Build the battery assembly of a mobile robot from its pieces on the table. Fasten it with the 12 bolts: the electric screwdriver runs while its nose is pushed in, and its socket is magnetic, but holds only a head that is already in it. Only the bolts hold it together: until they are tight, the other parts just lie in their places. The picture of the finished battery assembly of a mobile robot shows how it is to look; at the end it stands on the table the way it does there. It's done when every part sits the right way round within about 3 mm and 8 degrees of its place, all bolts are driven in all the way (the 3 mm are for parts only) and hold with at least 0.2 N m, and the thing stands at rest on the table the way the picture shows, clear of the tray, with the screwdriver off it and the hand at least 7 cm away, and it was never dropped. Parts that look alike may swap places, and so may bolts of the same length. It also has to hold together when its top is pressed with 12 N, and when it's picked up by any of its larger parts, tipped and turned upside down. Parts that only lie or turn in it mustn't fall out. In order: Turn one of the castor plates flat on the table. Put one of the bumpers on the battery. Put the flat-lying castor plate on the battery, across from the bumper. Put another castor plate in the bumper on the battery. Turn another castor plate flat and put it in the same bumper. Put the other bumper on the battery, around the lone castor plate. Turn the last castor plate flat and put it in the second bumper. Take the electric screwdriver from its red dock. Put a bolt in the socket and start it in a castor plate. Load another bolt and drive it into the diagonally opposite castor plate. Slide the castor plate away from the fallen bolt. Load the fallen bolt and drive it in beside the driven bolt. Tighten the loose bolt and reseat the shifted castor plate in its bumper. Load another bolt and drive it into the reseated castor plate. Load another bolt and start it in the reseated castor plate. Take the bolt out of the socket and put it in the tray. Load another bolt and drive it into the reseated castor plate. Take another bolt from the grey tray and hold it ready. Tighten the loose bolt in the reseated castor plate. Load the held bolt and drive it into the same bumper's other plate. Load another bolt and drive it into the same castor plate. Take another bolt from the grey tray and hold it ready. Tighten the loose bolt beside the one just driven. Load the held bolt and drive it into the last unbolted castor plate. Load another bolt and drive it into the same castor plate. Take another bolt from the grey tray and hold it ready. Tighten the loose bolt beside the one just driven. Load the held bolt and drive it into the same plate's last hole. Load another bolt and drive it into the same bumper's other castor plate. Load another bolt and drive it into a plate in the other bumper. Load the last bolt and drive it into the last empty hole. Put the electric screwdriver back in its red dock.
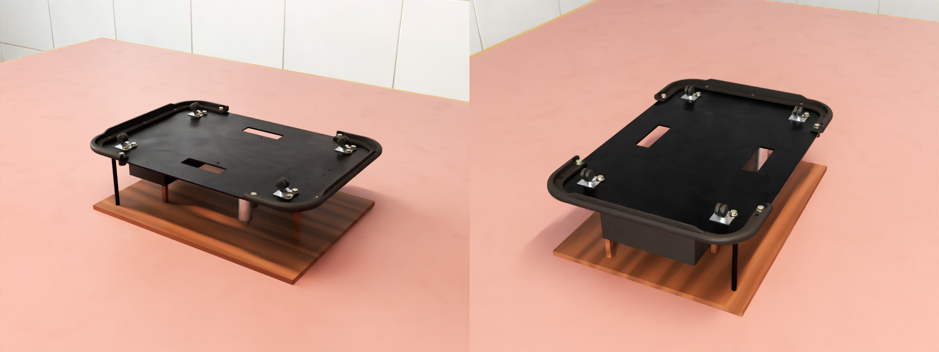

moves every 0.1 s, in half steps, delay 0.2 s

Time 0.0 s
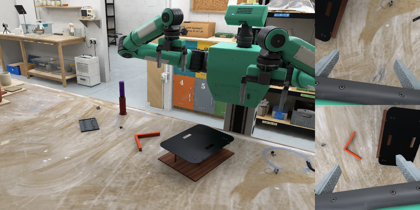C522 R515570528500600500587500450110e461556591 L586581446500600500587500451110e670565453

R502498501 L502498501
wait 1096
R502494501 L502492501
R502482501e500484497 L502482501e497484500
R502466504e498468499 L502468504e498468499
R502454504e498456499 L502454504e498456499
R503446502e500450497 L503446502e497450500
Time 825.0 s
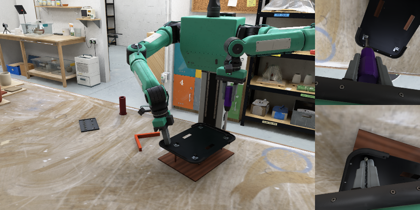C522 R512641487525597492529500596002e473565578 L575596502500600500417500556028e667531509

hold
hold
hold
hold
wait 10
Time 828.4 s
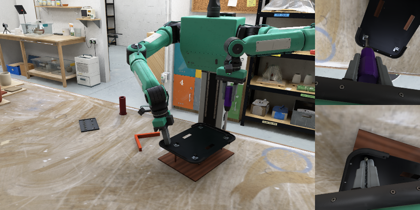C522 R512641487525597492529500596002e473565578 L575596502500600500417500556028e667531509

hold
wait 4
R499498504
R499494504
R499484504
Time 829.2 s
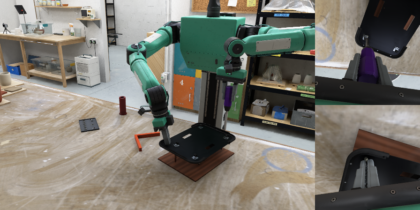C522 R512641487525597492529500596002e473565578 L575596502500600500417500556028e667531509

R499472504500498500500
R498464506499492502500
R497462508499486504500
R496464512501478508500
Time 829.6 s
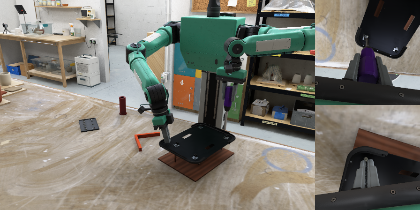C522 R512639488525597493528500596002e472563579 L575596502500600500417500556028e667531509

R494466515500470513500
R490472517498460516500
R486478519500452517500
R484482518499446519500
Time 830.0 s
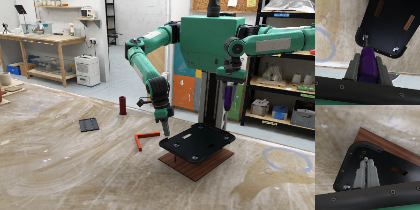C522 R511631489520598496512501599002e471558578 L575596502500600500417500556028e667531509

R485486516496444522500
R484490518493442522500
R486492519490444520500
R486494519489444519500
